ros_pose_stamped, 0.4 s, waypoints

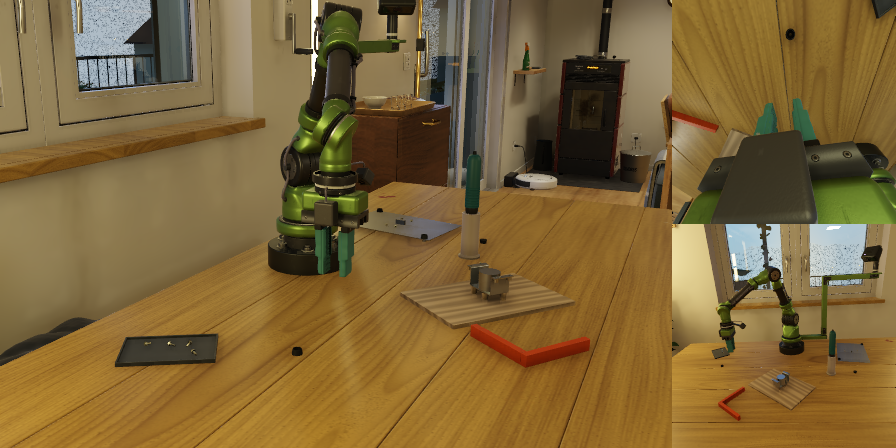R 227 -322 882, 0 1 -100, -100 -6 0, 26. Camera 716 -1305 1244, -43 87 -26, 90 45 1
pose: {position: {x: 0.2265, y: -0.3223, z: 0.8821}, orientation: {x: -0.729, y: 0.684, z: 0.004, w: 0.002}}
gripper: {position: 0.0258}

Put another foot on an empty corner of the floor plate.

pose: {position: {x: 0.2046, y: -0.4148, z: 0.8049}, orientation: {x: -0.709, y: 0.706, z: 0.001, w: 0.001}}
